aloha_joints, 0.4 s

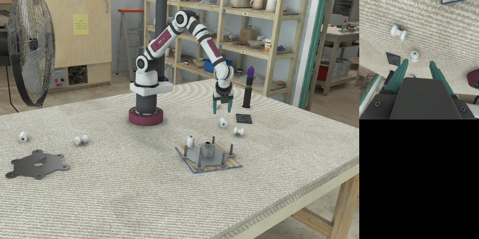R joints -13 38 100 11 74 5, 325 191 878, -34 40 -85, -57 -81 -15, 54. Camera 1332 -920 1419, -70 60 -37, 63 77 6
[-0.222, 0.656, 1.738, 0.192, 1.299, 0.090, 0.68]

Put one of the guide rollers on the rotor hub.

[-0.332, 0.847, 1.637, 0.288, 1.415, 0.167, 0.73]
